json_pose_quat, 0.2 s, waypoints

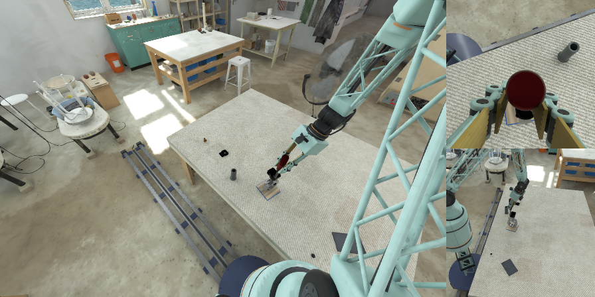R 568 20 317, -17 35 -92, 89 45 0, 34. Base. Head 12 50. Camera 56 226 1014, 63 13 -77, 21 -98 0
{"arm": {"position": [0.568, 0.020, 0.317], "rotation": [0.169, -0.515, -0.834, -0.104], "gripper": 0.034}, "base": [0.000, 0.000, 0.000], "head": [0.210, 0.874]}

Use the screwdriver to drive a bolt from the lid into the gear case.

{"arm": {"gripper": 0.020}}
